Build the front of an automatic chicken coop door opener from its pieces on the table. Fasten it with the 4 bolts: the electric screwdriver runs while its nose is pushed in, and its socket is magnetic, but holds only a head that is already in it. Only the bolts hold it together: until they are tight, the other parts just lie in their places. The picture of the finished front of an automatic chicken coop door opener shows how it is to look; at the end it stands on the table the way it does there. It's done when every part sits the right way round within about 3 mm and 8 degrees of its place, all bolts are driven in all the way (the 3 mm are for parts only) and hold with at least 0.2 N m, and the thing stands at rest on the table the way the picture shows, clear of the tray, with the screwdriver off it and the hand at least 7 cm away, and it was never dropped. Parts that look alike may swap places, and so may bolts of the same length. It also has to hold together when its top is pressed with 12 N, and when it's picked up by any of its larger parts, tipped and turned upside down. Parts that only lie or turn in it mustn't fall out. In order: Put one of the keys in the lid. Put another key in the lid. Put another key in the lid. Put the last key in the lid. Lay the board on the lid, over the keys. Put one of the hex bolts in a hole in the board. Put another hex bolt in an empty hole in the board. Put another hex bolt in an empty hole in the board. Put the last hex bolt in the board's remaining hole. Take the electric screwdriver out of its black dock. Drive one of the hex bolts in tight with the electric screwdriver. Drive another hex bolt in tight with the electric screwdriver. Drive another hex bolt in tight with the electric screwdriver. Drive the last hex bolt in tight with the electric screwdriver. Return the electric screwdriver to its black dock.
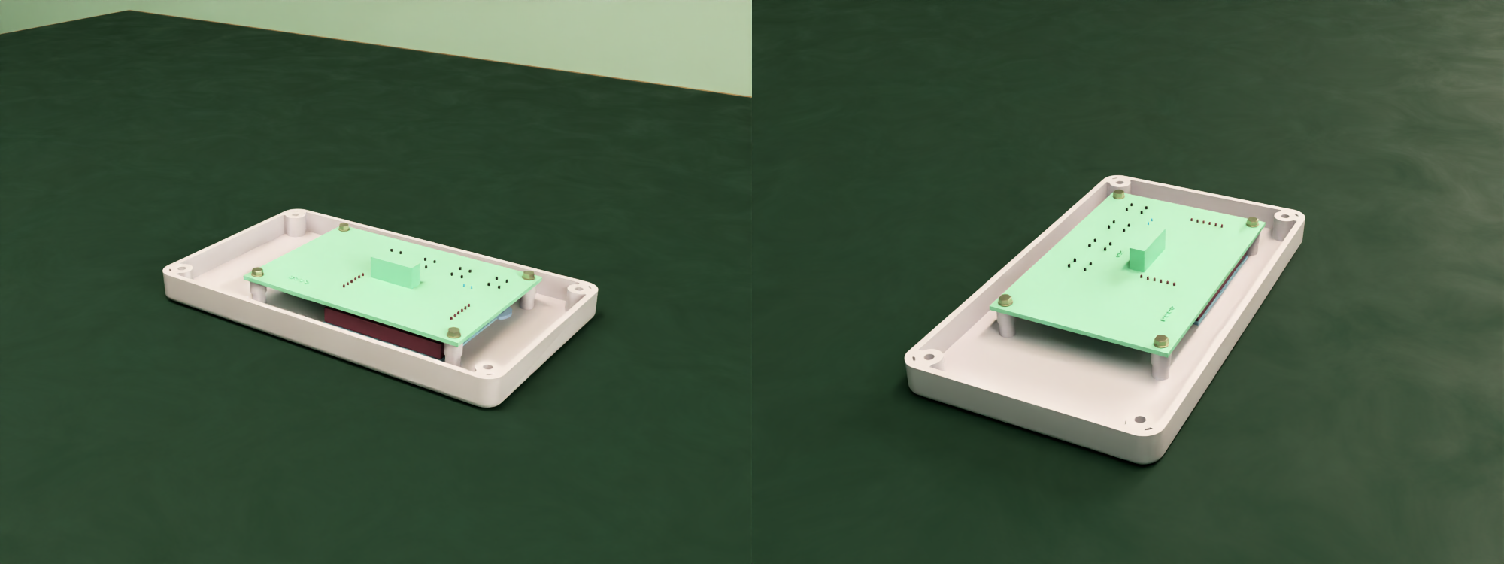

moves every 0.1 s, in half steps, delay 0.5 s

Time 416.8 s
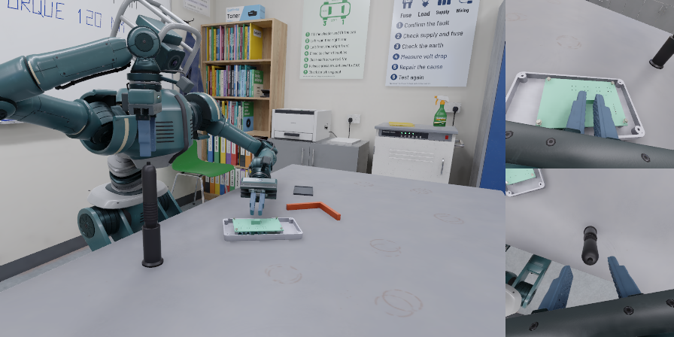C513 R446534425499600500513501401052e378505407 L505584477493543410400500509012e516562601

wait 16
R500512500
R500528498
R500544498
R498556498
R498564500
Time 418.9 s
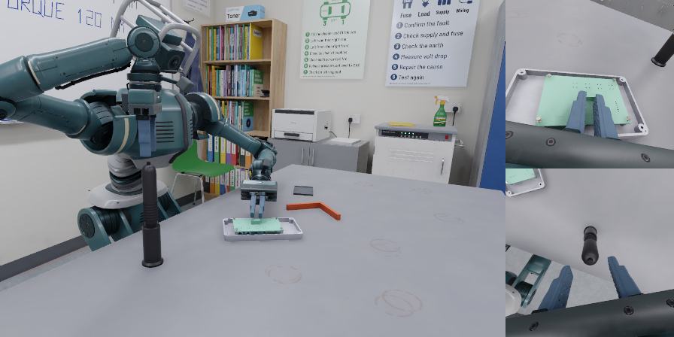C513 R446534425499600500513501401052e378505407 L505585477493544410400501509012e515562601

R498564500
R500552500
R500540500
R500526500
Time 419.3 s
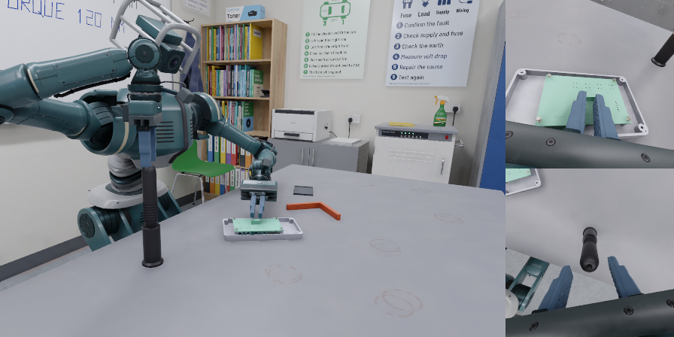C513 R446541425499600500512501401052e377507407 L505585477493544410400501509012e515562601

R500516500
R502510500
R502508500
R500506500
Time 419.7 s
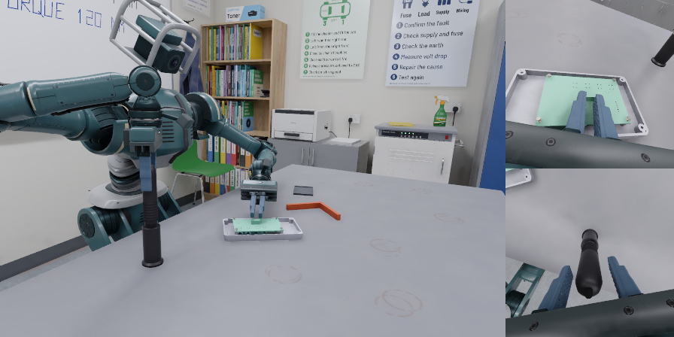C513 R446553425499600501512501401052e375512407 L505585477493544410400501509012e515562601

R500502500
hold
R500500500500500500460
R500500500500500500460
